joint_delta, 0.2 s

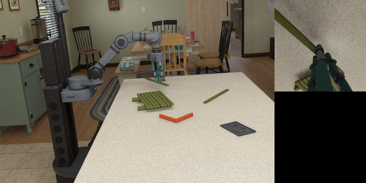R joints 18 -24 38 59 -31 100 -147, 646 -7 82, 0 -1 -100, 85 53 -1, 27. Torso joints 547. Base. Camera 728 -2229 631, -10 96 -27, 99 8 -8

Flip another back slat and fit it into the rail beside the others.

R501501500499501502497473 B500463501
